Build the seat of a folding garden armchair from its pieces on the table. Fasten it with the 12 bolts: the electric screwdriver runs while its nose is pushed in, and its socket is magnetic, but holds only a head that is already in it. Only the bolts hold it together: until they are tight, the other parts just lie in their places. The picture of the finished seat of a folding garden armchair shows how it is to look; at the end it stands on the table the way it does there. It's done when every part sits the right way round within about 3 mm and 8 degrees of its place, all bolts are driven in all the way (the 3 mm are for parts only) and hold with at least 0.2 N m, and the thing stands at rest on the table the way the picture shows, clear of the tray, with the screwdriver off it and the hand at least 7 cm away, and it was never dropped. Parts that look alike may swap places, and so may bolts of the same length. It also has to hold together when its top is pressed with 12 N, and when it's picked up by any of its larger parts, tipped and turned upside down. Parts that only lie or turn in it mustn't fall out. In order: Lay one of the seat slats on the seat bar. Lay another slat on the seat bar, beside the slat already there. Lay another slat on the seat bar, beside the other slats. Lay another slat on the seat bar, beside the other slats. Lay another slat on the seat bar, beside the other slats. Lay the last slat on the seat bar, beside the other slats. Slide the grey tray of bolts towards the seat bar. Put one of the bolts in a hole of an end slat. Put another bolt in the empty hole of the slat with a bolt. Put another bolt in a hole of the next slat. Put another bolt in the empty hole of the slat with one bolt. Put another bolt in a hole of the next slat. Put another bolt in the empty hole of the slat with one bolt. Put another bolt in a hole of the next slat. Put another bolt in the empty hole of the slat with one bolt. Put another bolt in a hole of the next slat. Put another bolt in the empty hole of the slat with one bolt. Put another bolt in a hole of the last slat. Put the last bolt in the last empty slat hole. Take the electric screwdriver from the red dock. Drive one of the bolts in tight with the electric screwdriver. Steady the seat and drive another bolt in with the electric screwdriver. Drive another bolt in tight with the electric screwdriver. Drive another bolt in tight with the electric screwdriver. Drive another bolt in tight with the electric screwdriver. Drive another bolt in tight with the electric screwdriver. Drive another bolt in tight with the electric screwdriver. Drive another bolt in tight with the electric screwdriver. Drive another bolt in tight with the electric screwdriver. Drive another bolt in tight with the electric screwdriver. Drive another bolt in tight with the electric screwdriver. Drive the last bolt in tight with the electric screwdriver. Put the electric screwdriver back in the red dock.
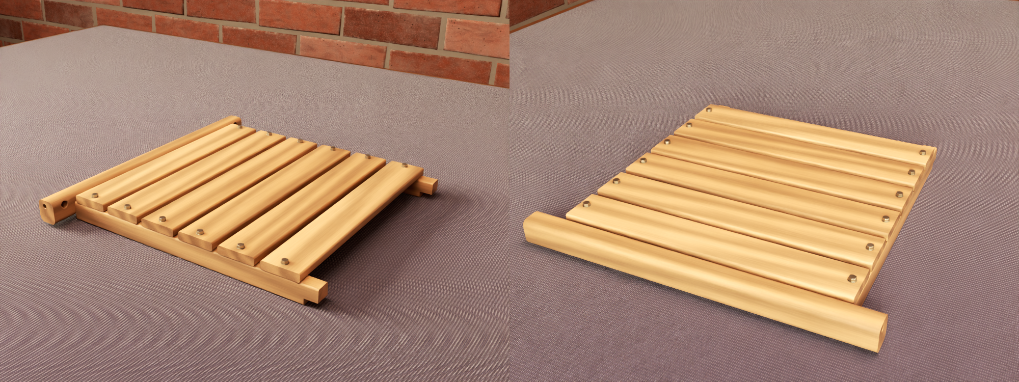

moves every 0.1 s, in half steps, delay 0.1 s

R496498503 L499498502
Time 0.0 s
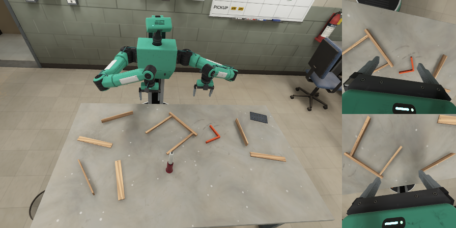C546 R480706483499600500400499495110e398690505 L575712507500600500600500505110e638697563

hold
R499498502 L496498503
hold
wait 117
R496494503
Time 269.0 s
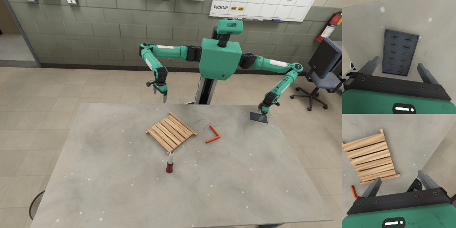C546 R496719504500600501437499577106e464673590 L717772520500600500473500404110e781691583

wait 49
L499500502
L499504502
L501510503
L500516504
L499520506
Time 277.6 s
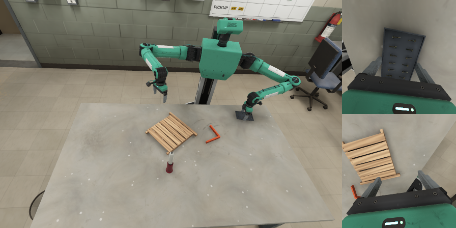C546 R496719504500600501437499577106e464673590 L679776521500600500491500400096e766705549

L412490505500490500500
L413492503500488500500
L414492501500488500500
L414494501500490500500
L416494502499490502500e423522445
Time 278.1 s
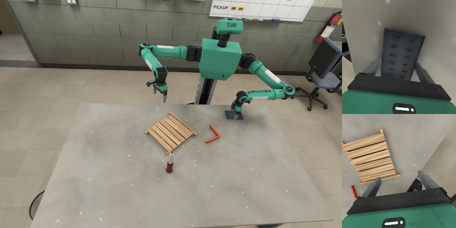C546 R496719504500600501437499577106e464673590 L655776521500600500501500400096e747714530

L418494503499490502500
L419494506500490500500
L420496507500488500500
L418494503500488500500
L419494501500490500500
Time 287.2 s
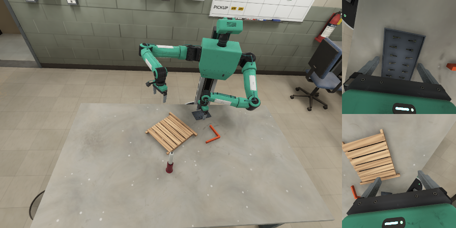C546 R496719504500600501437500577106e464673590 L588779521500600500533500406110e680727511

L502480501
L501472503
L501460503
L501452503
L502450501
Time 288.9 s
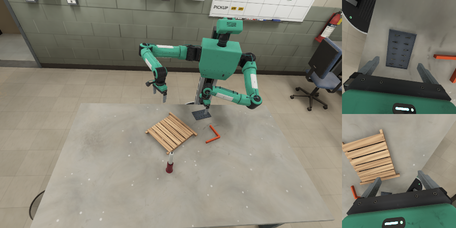C546 R494719507500600501439499579106e464673595 L586761522500600500531500405110e676719507

B497505457
B496506447
B496507438
B495507432
B495508426
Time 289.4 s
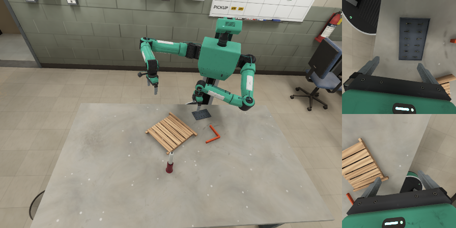C546 R475719538500600501456499590106e464673630 L568761534500600500511500401110e653719500

B495509424
B495509423
B495508425
B495508428
L502498501 B496507433
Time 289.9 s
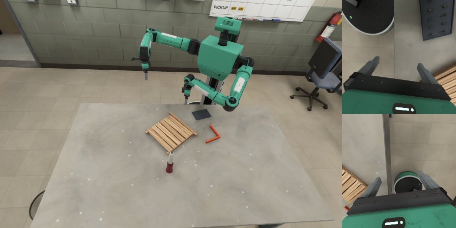C546 R461719585500600500483500599106e476673676 L549761555500600499482500402110e622719499

B496506441
B497505451
B497504462
B498503474
B499502487
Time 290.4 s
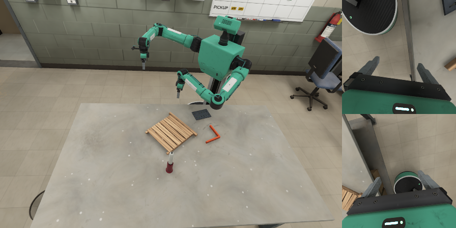C546 R458719614500600500500500600106e488673701 L540761570500600499466499406110e603719502

hold
hold
hold
hold
hold
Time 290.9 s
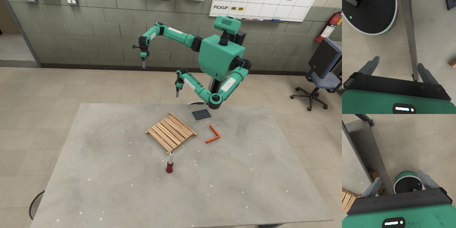C546 R458719615500600500501500600106e489673702 L540761570500600499465500406110e602719502

hold
hold
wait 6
L503494499
L502488501
L502478501
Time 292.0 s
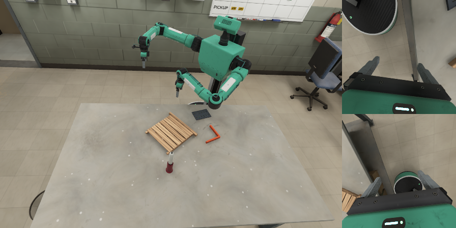C546 R459719615500600500501500600106e489673702 L540760570500600500466500406110e602719502

L503470499e491474495
L513468497497504496500e490452488
L529472497496510491500e491440487
L552482495493520483500e494432486
L574498491489528474500e493426487
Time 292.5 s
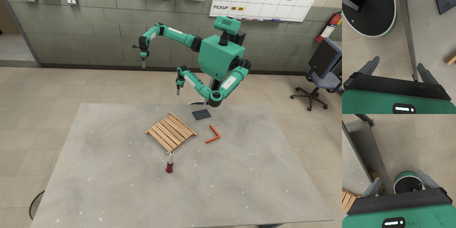C546 R459719615500600500501500600106e489673702 L546754569507600496458499409110e600706499

L591510484482536469500e490414493
L601516473477540466460e486404502
L601516460473544464460e484408510
Re497500496 L597514446469546464460e480408521
L586512432465546467460e476408530
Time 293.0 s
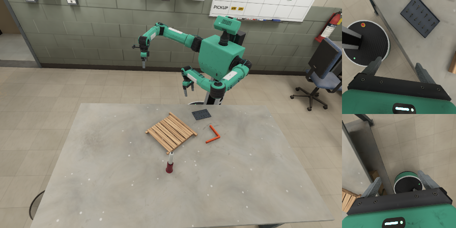C546 R459719615500600500501500600106e489672702 L571757560530590467427499432069e596681500

L577516424464546470460e477430533
L565518416463544475465e476440539
L558526413462542478500
L544530417465538485500e480494526
L535536423471532490500
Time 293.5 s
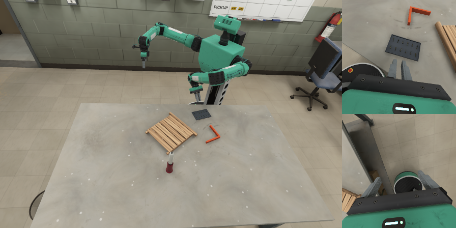C546 R459719615500600500501500600106e489673702 L587764539526565429406500465013e591669508

L525534438479522494500
L518532455487514495500
L512526472
L505518485
L501508494
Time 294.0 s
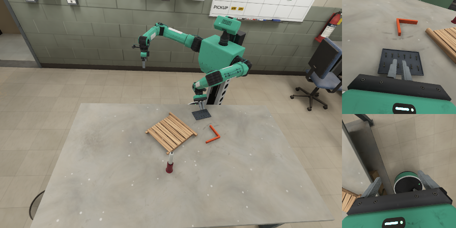C546 R459719615500600500501500600106e489673702 L591771528520556420403500476013e590674508

hold
L502500501
hold
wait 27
L503500499497498501500
L502504501497494501500
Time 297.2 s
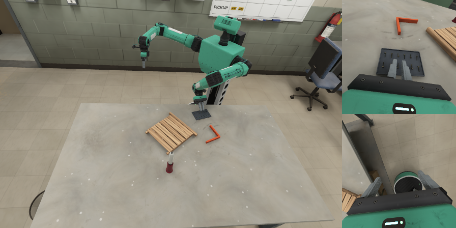C546 R459719615500600500501500600106e489673702 L591772527520556420403500475013e590674509

L502508501500492500500
L502508501500490500500
L502508501
L502508501
L502510501
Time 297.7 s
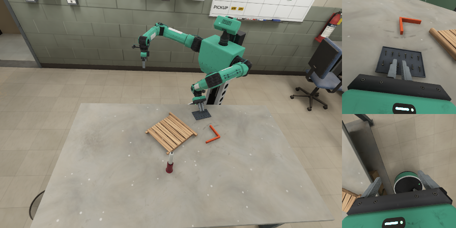C546 R459719615500600500501500600106e489673702 L591774528525555421405500470013e589677508

L502510501
L503508499
L503508499
L503506499
L503498499
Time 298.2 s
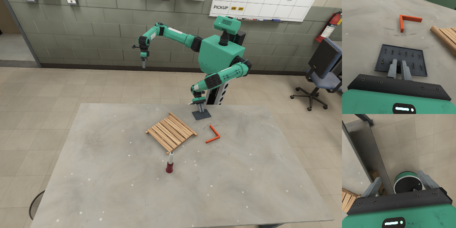C546 R459719615500600500501500600106e489673702 L591776528525555420405500470013e589679509

hold
L503500499
hold
hold
L502498501500500500487
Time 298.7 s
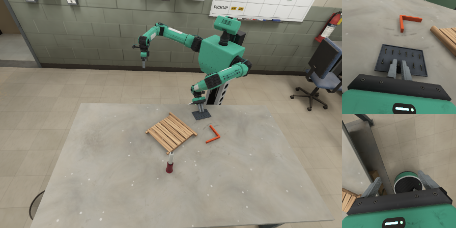C546 R459719615500600500501500600106e489673702 L591776528525555421405500470013e589679509

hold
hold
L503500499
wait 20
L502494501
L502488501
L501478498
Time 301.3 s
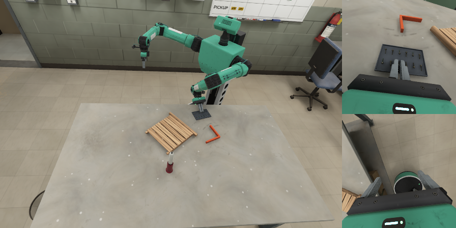C546 R459719615500600500501500600106e489673702 L591775528525555421405500470006e589678509

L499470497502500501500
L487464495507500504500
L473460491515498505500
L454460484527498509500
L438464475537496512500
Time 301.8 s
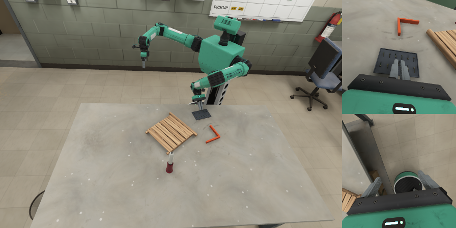C546 R458719615500600500501500600106e489673702 L584766526524565428405500469006e597667502

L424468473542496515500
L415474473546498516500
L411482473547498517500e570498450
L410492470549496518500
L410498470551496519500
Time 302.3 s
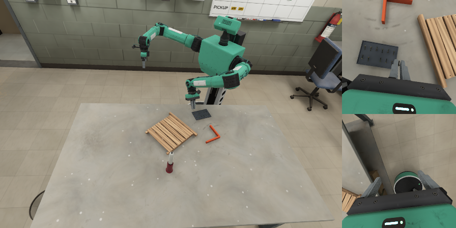C546 R459719615500600500501500600106e489673702 L564760519516589458406501466006e616664488

L410500470553498520500
L407502471553498520500e528554476
L404502472551496519500
L401502474550496521500
L404504473550496521500
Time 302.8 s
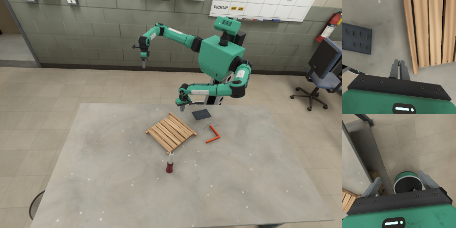C546 R458719615500600500501500600106e489674702 L535760510498600509407502463006e623679482

L416510475545496518500e478572507
L434516480535498515500
L458520490523498512500
L479526498512498506500
L492520503505500503500
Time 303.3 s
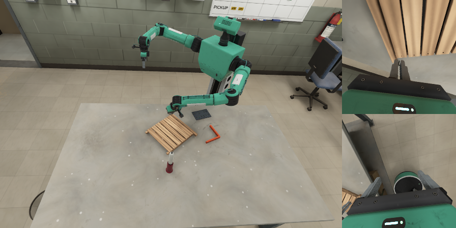C546 R458719615500600500501500600106e489674702 L519765505486592537408501462006e619693484

L498512504
L502506501
hold
L504500500
hold
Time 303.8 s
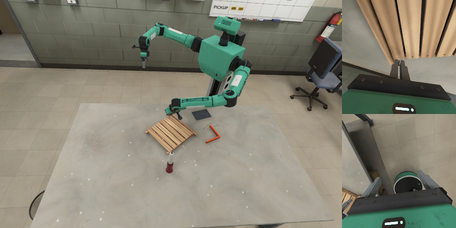C546 R459719615500600500501500600106e489674702 L519767505486592537408501462006e618695485

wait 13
L504502500
L505504498
L505506498
L503506499
L502506501
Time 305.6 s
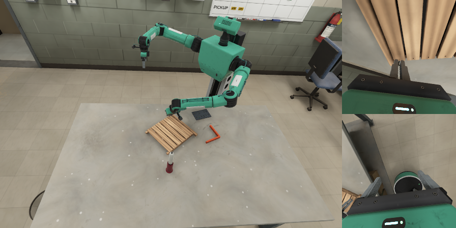C546 R459719615500600500501500600106e489674702 L519768505486592537408501462006e618696484

L504506502
L504504502
hold
L501500503
hold
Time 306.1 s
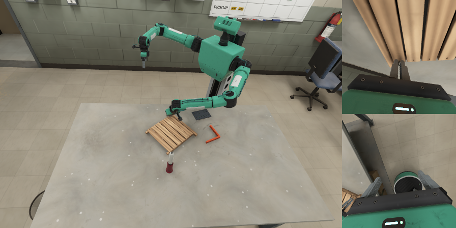C546 R459719615500600500501500600106e489674702 L519769505486592537408501462006e618696485

hold
L502500501
hold
L503500504
L504500502
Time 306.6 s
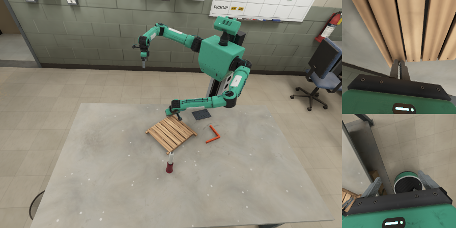C546 R459719615500600500501500600106e489674702 L519770506486592537408501462006e618697485

L502502501
L503504499
L503504499
hold
L504498500
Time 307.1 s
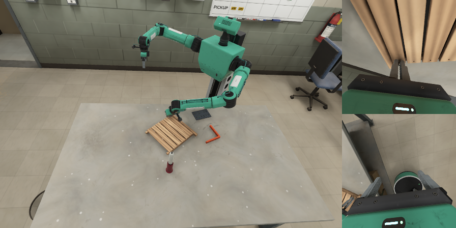C546 R459719615500600500501500600106e489674702 L519771506486592537408501462006e618698485

hold
L504498502500500500514
L504498502500500500512
hold
hold
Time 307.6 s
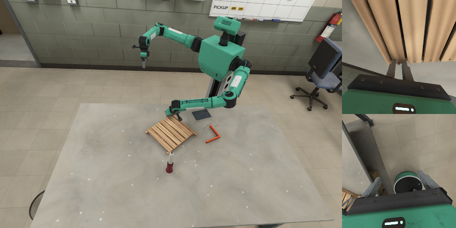C546 R459719615500600500501500600106e489674702 L519771506486592537408501462018e618697485

hold
L503494499
L503490499
L502486501
L502488501
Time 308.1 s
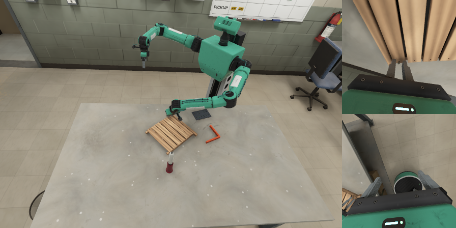C546 R459719615500600500501500600106e489674702 L519769506486592537408501462018e618697485

L503492499
hold
hold
hold
Le513708549
hold
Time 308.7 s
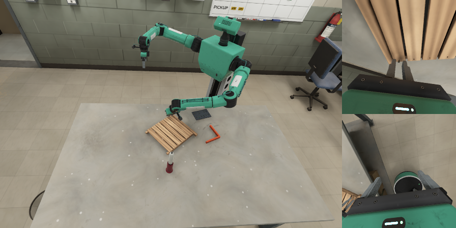C546 R459719615500600500501500600106e489673702 L519768506486592537407501463018e618702485

L511508483
hold
hold
hold
hold
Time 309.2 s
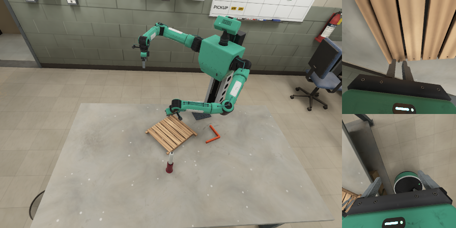C546 R459719615500600500501500600106e489673702 L519769506486592537408501462018e620722490

hold
hold
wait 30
L503494499
L503488499
L511482501496500498500
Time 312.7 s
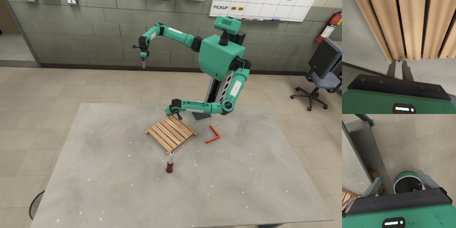C546 R459719615500600500501500600106e489673702 L519768506486592537408501462018e620722490

L524478506488502496500
L545474509475504492500
L564474510463504485500
L586478512454506481500
L600482515446508479503
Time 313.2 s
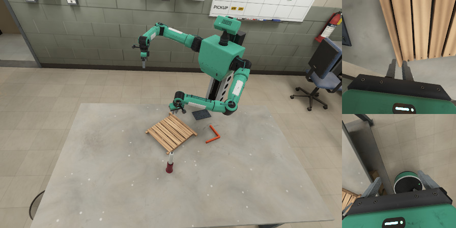C546 R459719615500600500501500600106e489673702 L533762508496599512406501465018e626716485

L606488516441508479500
L604494517438508480500e502444483
L603500519438510480500e486418488
L603500519438508480500e470406498
L600506519440508481500e450410510
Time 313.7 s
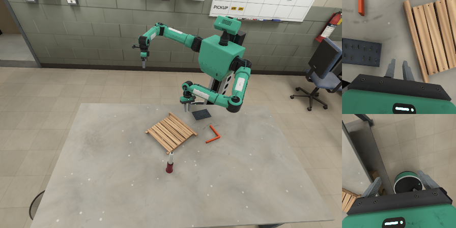C546 R458719615500600500501500600106e489672702 L560761513512589456404499472021e626699481

L596518518442508482500e430424527
Re498500495 L588526513447506484500e424442540
L575528507454506488500e423458546
L558534500467504490500e435476543
Re497504496 L538536492480502495500e453488535
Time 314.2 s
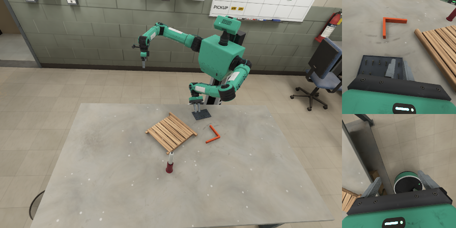C546 R459720615500600500501500600106e489673702 L582769516517558421402500479021e608685490

L522526489490500497500e471488521
L510514489e482484513
Re499504497 L507512495
Le496496503
Re498506495
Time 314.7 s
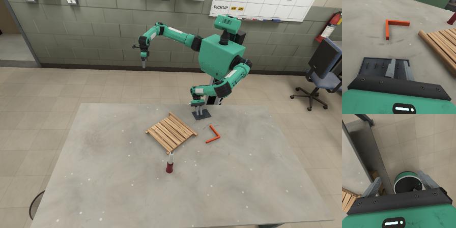C546 R458719615500600500501500600106e489673702 L583772514518556419402500479021e604683493

hold
L503500499
L501496498
hold
hold
hold
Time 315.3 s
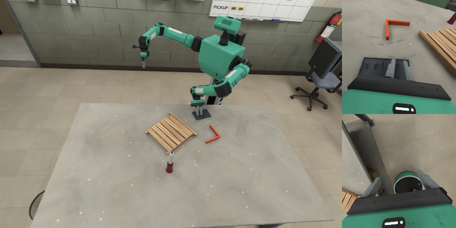C546 R459719615500600500501500600106e489673702 L583772514518556419402500479021e604683493

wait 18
L503498499500500500492
L502500501
L502504501500502500500
L502508501
L502508501500502500500
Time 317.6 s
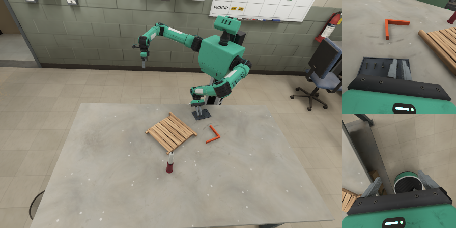C546 R459719615500600500501500600106e489673702 L583773514517556419402500479013e604683494

L503508499
L503508499
L504508500
L504506502
L502506501
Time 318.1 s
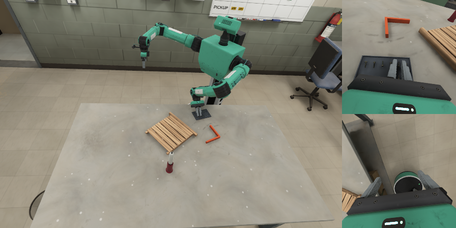C546 R459719615500600500501500600106e489673702 L583776514517556419402500480013e603685494

L503508499
L503506499
L502504501500500500487
L503498499
hold
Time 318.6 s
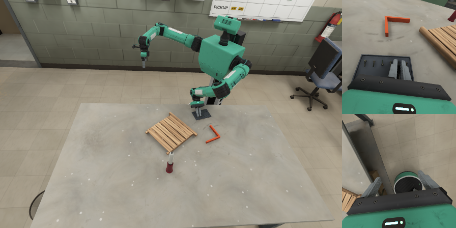C546 R458719615500600500501500600106e489673702 L583776514517556419402500480006e603686494

hold
hold
hold
hold
hold
hold
hold
L502500501
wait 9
L503496499
L503490499
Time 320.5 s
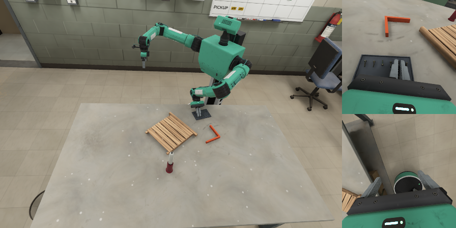C546 R459719615500600500501500600106e489673702 L583776514517556419402501480006e603686494

L503480499
L503470499502500501500
L498462490508500502500
L494458477516500504500
L487458460528500507500
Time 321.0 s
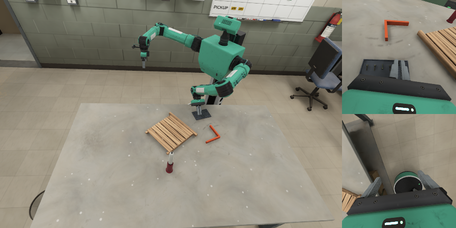C546 R458719615500600500501500600106e489673702 L582767510516563424402501480006e609678490

L482462444540498509500
L476466432548498511500
L470472426554500512500
L465482424558500514500
L464492421560500515500e607512471
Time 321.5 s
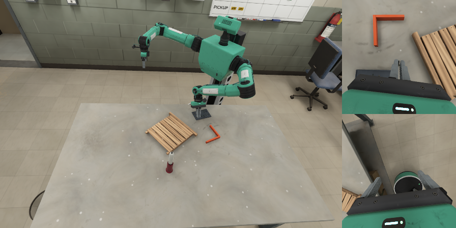C546 R459719615500600500501500600106e489673702 L575761494510590458402501479006e642669477

L465498419560500515500
L465500419560500515500
L465502419562498516500
L465504419562498516500
L469508428554500514500
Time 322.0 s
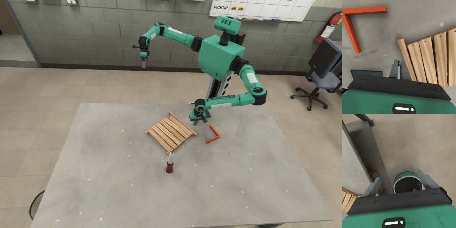C546 R459719615500600500501500600106e489673702 L565761471497599514402500478006e656680473

L474512442543500513500
L482516460529500508500
L493522478518500505500e470528505
L497520492508500502500
L498512499
